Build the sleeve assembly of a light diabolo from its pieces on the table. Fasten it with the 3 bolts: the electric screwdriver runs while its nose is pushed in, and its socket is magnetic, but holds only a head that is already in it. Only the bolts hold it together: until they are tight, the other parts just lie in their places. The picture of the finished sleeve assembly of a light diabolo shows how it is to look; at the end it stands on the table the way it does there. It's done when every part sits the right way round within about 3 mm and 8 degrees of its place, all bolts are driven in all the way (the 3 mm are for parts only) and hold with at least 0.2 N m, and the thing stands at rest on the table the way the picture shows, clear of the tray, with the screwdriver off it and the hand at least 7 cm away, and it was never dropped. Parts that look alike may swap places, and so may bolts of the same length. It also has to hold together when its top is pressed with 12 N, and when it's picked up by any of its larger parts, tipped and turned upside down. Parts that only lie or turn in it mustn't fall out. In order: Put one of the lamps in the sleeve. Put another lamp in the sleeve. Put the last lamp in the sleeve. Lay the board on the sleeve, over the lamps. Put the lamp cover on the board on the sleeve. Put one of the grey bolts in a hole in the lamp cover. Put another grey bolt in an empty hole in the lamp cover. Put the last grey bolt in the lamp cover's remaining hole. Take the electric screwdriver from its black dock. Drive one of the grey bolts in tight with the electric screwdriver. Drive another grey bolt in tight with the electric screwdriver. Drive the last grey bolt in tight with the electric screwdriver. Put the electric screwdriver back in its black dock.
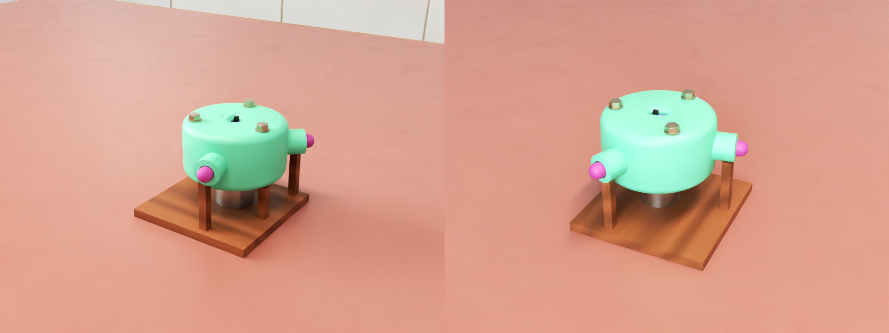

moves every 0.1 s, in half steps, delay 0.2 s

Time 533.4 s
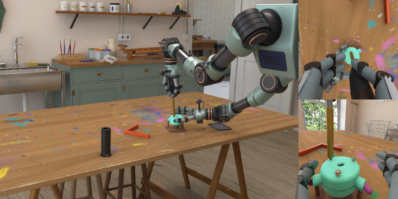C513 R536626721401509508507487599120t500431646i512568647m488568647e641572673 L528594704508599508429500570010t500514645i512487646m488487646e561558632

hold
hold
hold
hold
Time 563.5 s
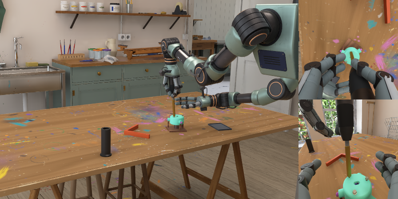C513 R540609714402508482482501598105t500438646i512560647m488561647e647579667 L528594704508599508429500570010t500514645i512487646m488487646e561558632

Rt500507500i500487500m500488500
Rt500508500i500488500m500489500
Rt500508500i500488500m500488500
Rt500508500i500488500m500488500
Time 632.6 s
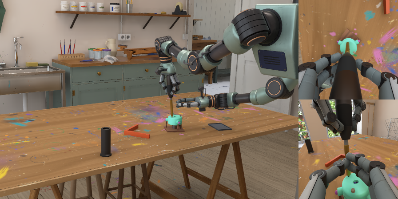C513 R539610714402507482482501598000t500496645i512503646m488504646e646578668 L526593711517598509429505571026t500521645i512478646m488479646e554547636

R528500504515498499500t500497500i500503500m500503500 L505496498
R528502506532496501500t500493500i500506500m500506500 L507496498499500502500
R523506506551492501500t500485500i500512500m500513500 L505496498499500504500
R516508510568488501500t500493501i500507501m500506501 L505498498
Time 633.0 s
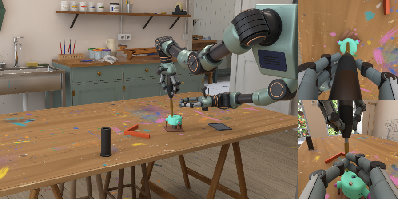C513 R543610715402509482481494598000t500495645i512505646m488505646e649579668 L526593711516598509429505571026t500521645i512478646m488478646e554547636

R509510510576486502500t500489500i500512500m500511500 L506498500501500504500
R505510510578484503500t500495500i500507500m500506500 L506498500501500504500
R505512510578482501500t500487500i500513500m500513500 L507496498499500504500
R505512510580480502500t500495500i500505500m500505500 L505496498499500504500
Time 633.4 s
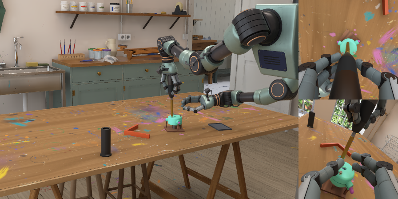C513 R546613717404517480474448582017t500482645i512516647m488516646e650579669 L527592712513599509429503571026t500521645i512478646m488478646e555548637

R505512510582478502500t500489500i500511500m500511500 L504498499
R505512508578476503500t500495500i500506500m500506500 L504498499499500504500
R508512507580472504500t500488500i500513500m500513500 L505498498499500504500
R508512507577472505500t500483500i500518500m500518500 L507498498499500504500
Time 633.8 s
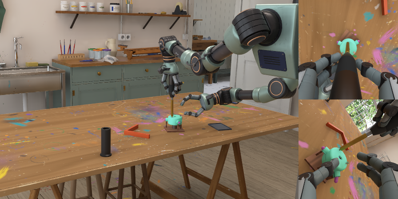C513 R547616720406528479466413536038t500471645i512527647m488527647e650578672 L528592712511599508429502571026t500521645i512478646m488478646e557548637

R506512507575470504500t500478500i500522500m500522500
R504514508575468504500 L504498499501500503500
R505514510576464502500 L503496499501500503500
R505512508573464503500
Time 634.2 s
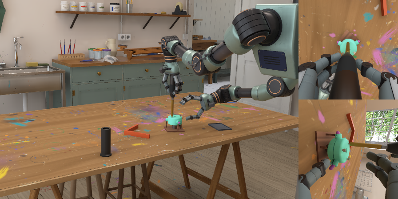C513 R548619722410538477467408478078t500452646i512547647m488547647e649576674 L529592712509599507429501570026t500521645i512478646m488478646e558548637

R502510505567466503500
R498508499558468504500i500501500m500501500
R493506491542476502500
R490504486527486501500
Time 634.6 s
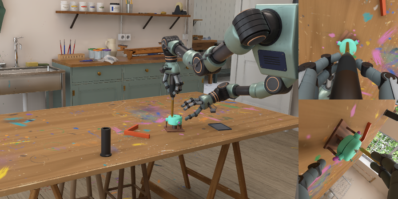C513 R548622724415547477481432429089t500446646i512552647m488552647e647574676 L529592712508599507429501571026t500521645i512478646m488479646e559549637

R488498485513494500500
R492496486
hold
R501498496500500500500
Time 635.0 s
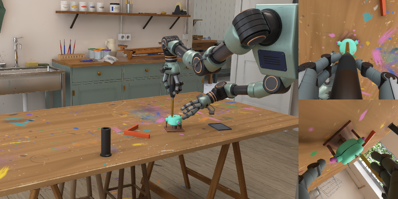C513 R546624722417550477489445418089t500446646i512553647m488553647e645573676 L529592712508599507429501571026t500521645i512478646m488479646e559549637

hold
hold
hold
hold
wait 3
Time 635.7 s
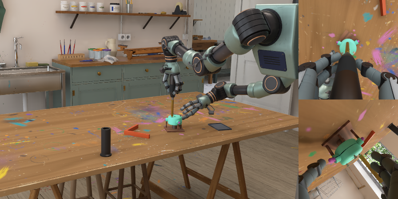C513 R546624721417551477489444418089t500446646i512553647m488553647e645573675 L529592712508599507429501571026t500521645i512478646m488479646e559549637

hold
hold
hold
hold
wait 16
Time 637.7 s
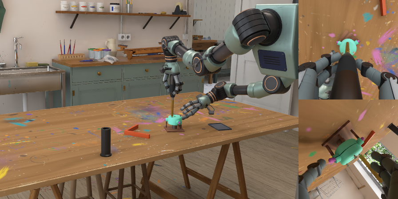C513 R546624721417551477489444418089t500446646i512553647m488553647e645573675 L529592712508599507429501571026t500521645i512478646m488479646e559549637

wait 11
Li500506498
hold
hold
hold
hold
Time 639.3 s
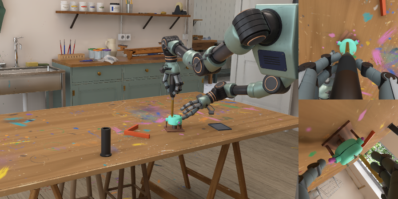C513 R546624721417551477489444418089t500446646i512553647m488553647e645573675 L529592712508599507429501571026t500521645i512479646m488479646e559549637

hold
hold
hold
hold
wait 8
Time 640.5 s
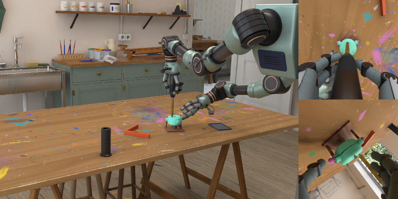C513 R546624721417551477489444418089t500446646i512553647m488553647e645573675 L529592712508599507429501571026t500521645i512479646m488479646e559549637

hold
hold
hold
hold
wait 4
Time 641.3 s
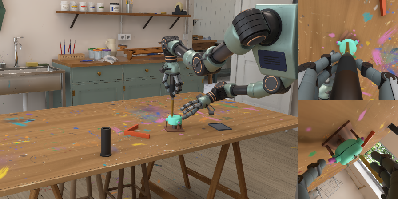C513 R546624721417551477489444418089t500446646i512553647m488553647e645573675 L529592712508599507429501571026t500521645i512479646m488479646e559549637

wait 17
Lm500506498
hold
hold
hold
hold
hold
hold
hold
hold
hold
hold
hold
hold
hold
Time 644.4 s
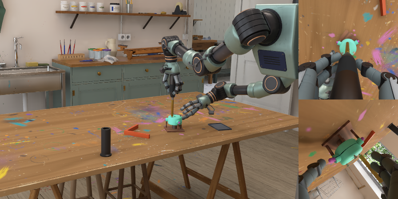C513 R546624721417551477489444418089t500446646i512553647m488553647e645573675 L529592712508599507429501571026t500521645i512479646m488479646e559549637

hold
hold
hold
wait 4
Li500505499
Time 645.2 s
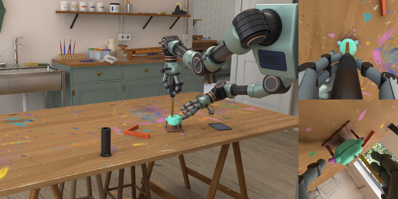C513 R546624721417551477489444418089t500446646i512553647m488553647e645573675 L529592712508599507429501571026t500521645i512479646m488479646e559549637

hold
hold
hold
hold
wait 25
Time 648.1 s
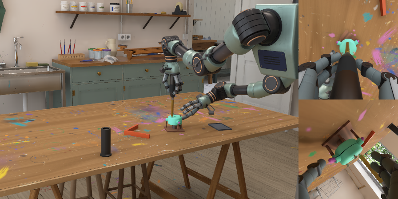C513 R546624721417551477489444418089t500446646i512553647m488553647e645573675 L529592712508599507429501571026t500521645i512478646m488479646e559549637

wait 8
R501498496 Li500506498
R499498496
R498498493
R498498493
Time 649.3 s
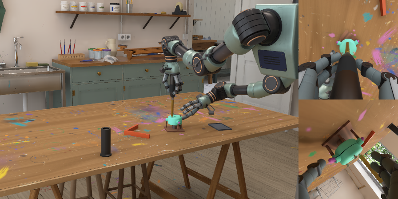C513 R546624721417551477489444418089t500446646i512553647m488553647e645573675 L529592712508599507429501571026t500521645i512479646m488479646e559549637

R498500493
R500498494
hold
R501496496
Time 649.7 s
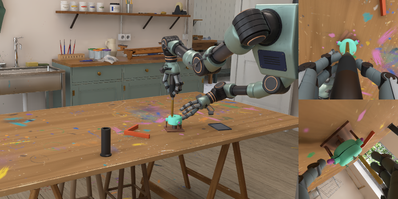C513 R545624720417551477489444418089t500446646i512553647m488553647e644573675 L529592712508599507429501571026t500521645i512479646m488479646e559549637

hold
hold
R501496496
R499496496
R500498494
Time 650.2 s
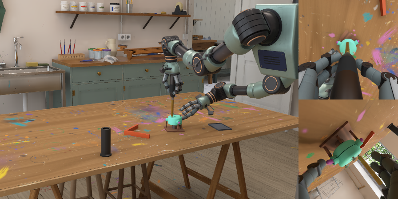C513 R545624720417551477489444418089t500446646i512553647m488553647e644574674 L529592712508599507429501571026t500521645i512479646m488479646e559549637

R499496496
R499496496
R499494496
Li500505499
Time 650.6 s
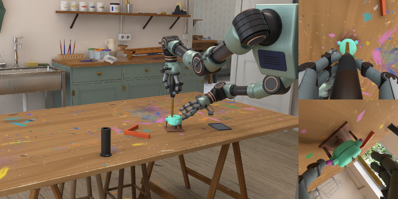C513 R545624720417551477489444418090t500446645i512553647m488553647e644574674 L529592712508599507429501571026t500521645i512479646m488479646e559549637

hold
hold
Lt500493498
Li500504499
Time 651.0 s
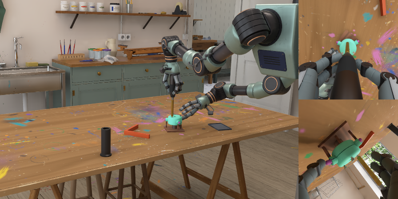C513 R545624719417551477489444418090t500446645i512553647m488553647e644574674 L529592712508599507429501571023t500520644i512480646m488480646e559549637

hold
Lt500494498
hold
Lt500495499m500505499
Li500503500
hold
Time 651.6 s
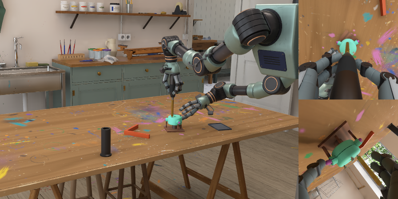C513 R545624719417551477489444418090t500446645i512553647m488553647e644574674 L529592712508599507429501571023t500520644i512480646m488480646e559549637

Rt500501500 Lt500496499m500504499
Lt500497499i500502499m500503499
Lt500498499i500501499m500502499
Lt500499500
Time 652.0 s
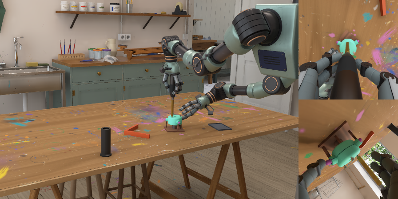C513 R545624719417551477489444418090t500446645i512553647m488553647e644574674 L529592712508599507429501571024t500520645i512480646m488479646e559549637

hold
Lt500496499m500503499
hold
Li500502500
